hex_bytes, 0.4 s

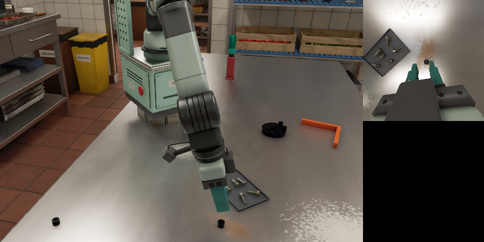R 90 487 558, 25 97 -2, -6 0 -100, 30. Camera 1318, 0 46 89, 100 0 0

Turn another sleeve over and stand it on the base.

79E84E8EB80B80D7FCAD2
